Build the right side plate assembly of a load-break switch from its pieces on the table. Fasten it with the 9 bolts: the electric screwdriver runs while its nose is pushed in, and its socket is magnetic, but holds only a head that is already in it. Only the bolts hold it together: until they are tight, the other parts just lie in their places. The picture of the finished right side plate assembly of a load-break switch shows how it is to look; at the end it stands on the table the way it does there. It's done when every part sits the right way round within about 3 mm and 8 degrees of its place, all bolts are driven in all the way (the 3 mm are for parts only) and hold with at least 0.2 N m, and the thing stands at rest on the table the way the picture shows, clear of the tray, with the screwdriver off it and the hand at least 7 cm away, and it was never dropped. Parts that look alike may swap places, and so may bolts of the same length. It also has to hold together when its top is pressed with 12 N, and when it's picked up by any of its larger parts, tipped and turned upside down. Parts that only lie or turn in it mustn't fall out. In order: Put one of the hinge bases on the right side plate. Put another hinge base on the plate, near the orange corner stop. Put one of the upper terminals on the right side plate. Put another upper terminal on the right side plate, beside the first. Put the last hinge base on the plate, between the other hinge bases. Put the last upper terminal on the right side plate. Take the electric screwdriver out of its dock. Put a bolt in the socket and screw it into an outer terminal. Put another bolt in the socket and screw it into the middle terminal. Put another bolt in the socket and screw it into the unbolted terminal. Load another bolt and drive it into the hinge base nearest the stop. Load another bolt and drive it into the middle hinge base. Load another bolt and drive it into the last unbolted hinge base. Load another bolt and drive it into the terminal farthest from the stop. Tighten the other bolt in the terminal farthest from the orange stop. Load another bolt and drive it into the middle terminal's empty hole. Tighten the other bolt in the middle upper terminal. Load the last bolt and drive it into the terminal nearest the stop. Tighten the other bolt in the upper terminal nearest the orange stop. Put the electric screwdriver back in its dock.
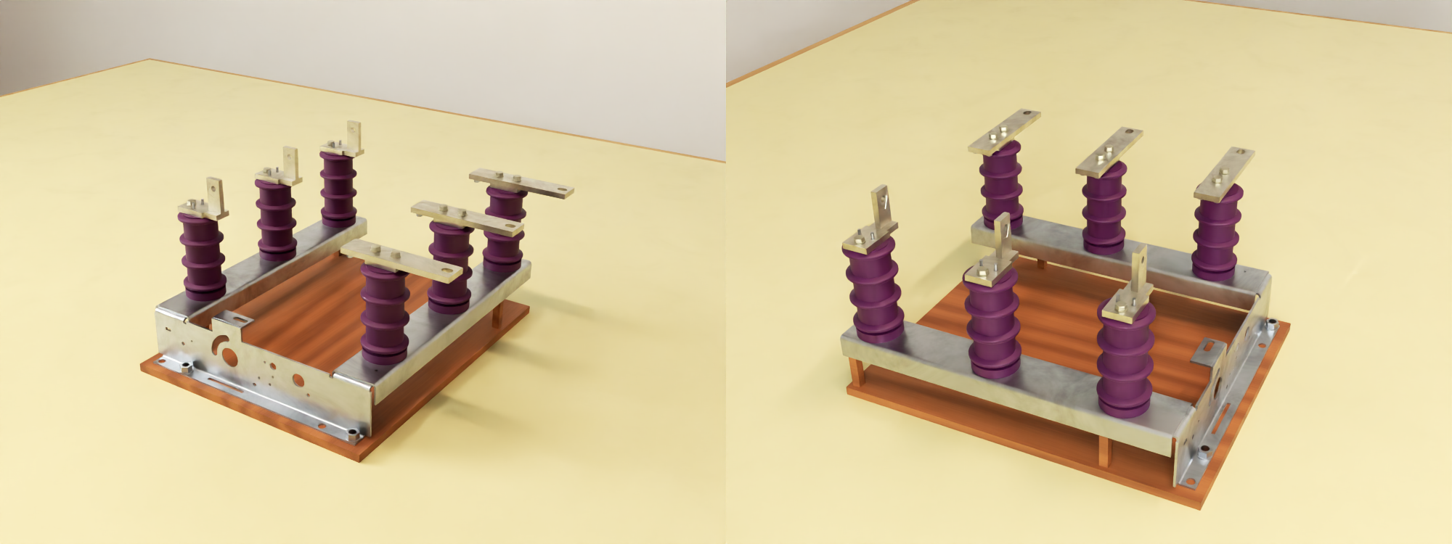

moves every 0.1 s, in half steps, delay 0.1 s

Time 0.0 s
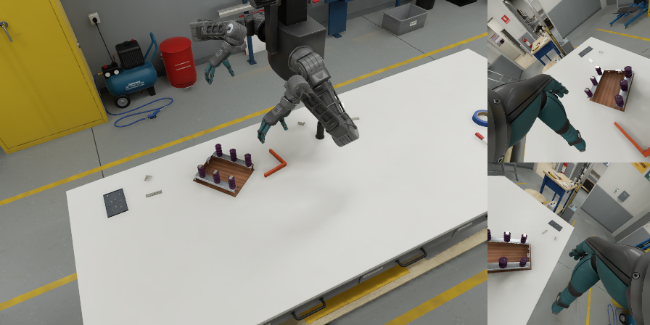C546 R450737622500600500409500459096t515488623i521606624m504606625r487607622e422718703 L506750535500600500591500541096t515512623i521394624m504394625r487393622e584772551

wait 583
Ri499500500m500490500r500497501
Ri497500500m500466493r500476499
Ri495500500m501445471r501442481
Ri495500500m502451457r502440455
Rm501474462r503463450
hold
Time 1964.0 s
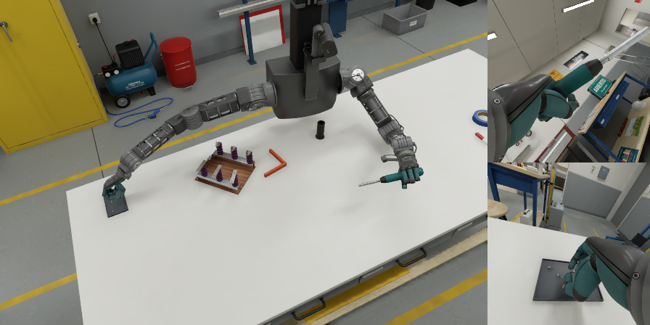C546 R320825517496595470401493492003t517534607i518560608m506543574r490541566e411773598 L628769465510548413533581548000t536437603i520464570m505466570r491468564e653813593

hold
hold
hold
hold
Lr499491490
hold
hold
Li502491487
hold
hold
hold
Lm501489489
hold
Lr499491489
hold
hold
Li501491487
Lm500489488
hold
hold
Lm499488489
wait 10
Lm500489489
hold
Lr500491489
hold
hold
R500504498 Lm501488489
R499510494498500500500
R498514492496498501500
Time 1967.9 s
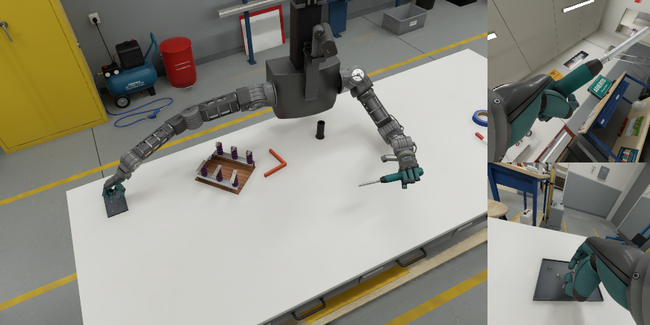C546 R320825517496595470401493492003t517534607i518560608m506543574r490541566e412773597 L628769465510548413533581548000t536437603i520464570m506466570r491468564e653813593

R498518490496498499500
R498522490496500499500
R494518493496502501500
R496522493496502501500 Lm499489489
R500524490
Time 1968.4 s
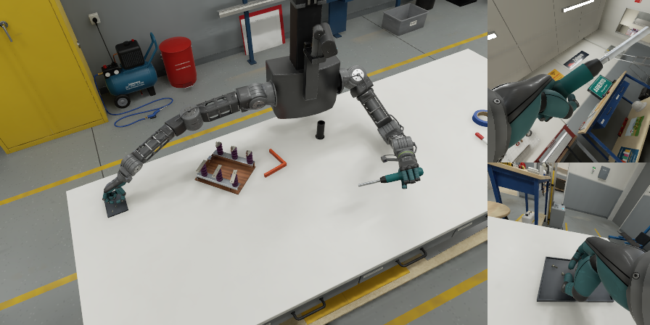C546 R319830515495594467401492492003t517534607i518560608m506543574r490541566e412772594 L628769465510548413533581548000t536437603i520464570m506466570r491468564e653813593

R501518494 L500498500i502491488
R501510496498500500500
hold
R500504500 Lr499491490
hold
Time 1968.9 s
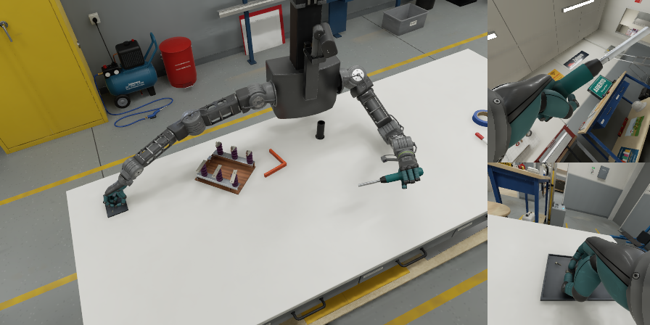C546 R319833513495594465401492493003t518534606i518560608m506543574r490541566e414777592 L628769465510548413533581548000t536437603i520464571m505466570r491468564e653813593

hold
Li501491487
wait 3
Lm500489488r499491489
hold
Rt499499501
R500506500
hold
hold
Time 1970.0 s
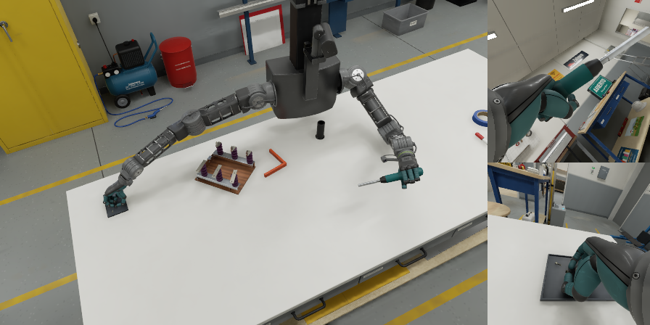C546 R319833513495593465401492493003t518534606i518560608m506543574r490541566e414777591 L628769465510548413533581548000t536437603i520464570m505466570r491468564e653813593

R502506501
hold
Rt499501502i500498500
Rt500504501i501495500
hold
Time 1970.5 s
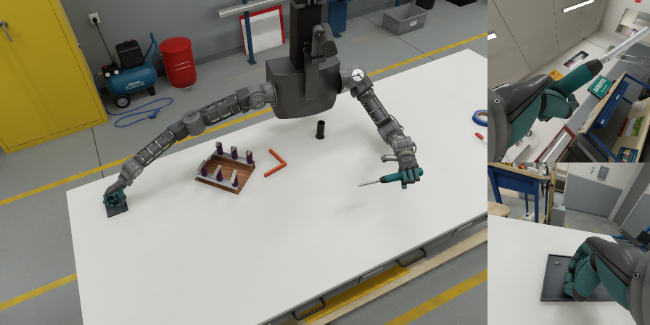C546 R319833513495593465401492493002t518534606i518560608m506543574r490541566e414777592 L628769465510548413533581548000t536437603i520464570m505466570r491468564e653813593

Rt500503500i501495500
Ri500495500
hold
Rt499498500i500499499
Rt500501499i501497498m500500497r500500498
